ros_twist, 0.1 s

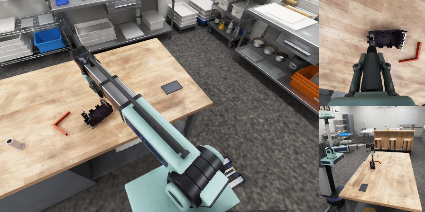R 715 202 236, -2 -1 -100, -36 93 0, 29. Base. Camera 19 138 899, 52 -25 -82, -44 -90 0

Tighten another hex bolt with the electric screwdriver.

twist: {linear: {x: 0.002, y: -0.012, z: -0.003}, angular: {x: 0.00, y: 0.00, z: 0.00}}
gripper: {position: 0.000}
cmd_vel: {linear: {x: 0.000, y: 0.000}, angular: {z: 0.00}}
